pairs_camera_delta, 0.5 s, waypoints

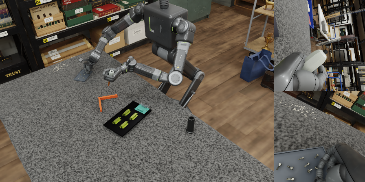R -397 -138 2092, -13 84 52, -51 -51 70, 0, tips 18 41 105, 19 54 106, 6 44 64, -10 41 57, -21 40 52. L -222 -112 1629, -96 -14 -24, 1 -88 48, 0, tips 35 -64 102, 20 -39 66, 6 -38 66, -10 -34 62, -22 -32 59. Base. Camera 1155, -5 -79 -61

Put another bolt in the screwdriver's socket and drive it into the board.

R: position x=+0 y=-22 z=-17 rotation rx=+0.0 ry=+0.1 rz=+0.1 thumb thumb_x=+1 thumb_y=+10 thumb_z=-5 index index_x=+2 index_y=-9 index_z=-5 middle middle_x=+0 middle_y=+1 middle_z=+0 ring ring_x=+0 ring_y=+2 ring_z=-1 little little_x=+0 little_y=+1 little_z=+0 | L: position x=+0 y=-1 z=+0 rotation rx=+0.1 ry=+0.2 rz=-0.2 thumb thumb_x=+0 thumb_y=-1 thumb_z=+0 index index_x=+1 index_y=-8 index_z=-8 middle middle_x=+0 middle_y=-10 middle_z=-7 ring ring_x=-1 ring_y=-8 ring_z=-8 little little_x=-1 little_y=-9 little_z=-12 | base forward=+0 left=+0 turn_left=+0.0
